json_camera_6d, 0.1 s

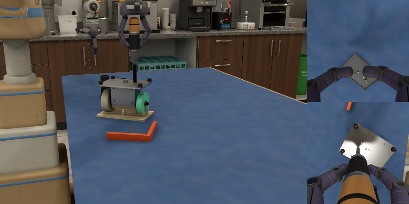R -66 -203 1154, 1 96 28, -99 5 -15, 30, tips 0 -23 146, 0 23 146. L -299 -241 1687, 1 96 27, -28 -26 92, 14, tips 0 15 130, 0 -15 131. Base. Camera 1139, 0 -96 -27
{"right": {"position": [-0.066, -0.203, 1.154], "rotation": [0.160, 0.275, -0.948, -0.987, 0.050, -0.152], "gripper": 0.030, "thumb": [0.000, -0.023, 0.146], "index": [0.000, 0.023, 0.146]}, "left": {"position": [-0.299, -0.241, 1.687], "rotation": [-0.960, 0.085, -0.266, -0.279, -0.260, 0.924], "gripper": 0.014, "thumb": [0.000, 0.015, 0.130], "index": [0.000, -0.015, 0.131]}, "base": [0.000, 0.000, 0.000]}

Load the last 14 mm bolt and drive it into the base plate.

{"right": {"position": [-0.066, -0.207, 1.153], "rotation": [0.161, 0.274, -0.948, -0.987, 0.049, -0.154], "gripper": 0.015, "thumb": [0.000, 0.002, 0.135], "index": [0.000, -0.012, 0.129]}, "left": {"position": [-0.299, -0.241, 1.687], "rotation": [-0.960, 0.085, -0.266, -0.280, -0.261, 0.924], "gripper": 0.014, "thumb": [0.000, 0.015, 0.130], "index": [0.000, -0.015, 0.130]}, "base": [0.000, 0.000, 0.000]}
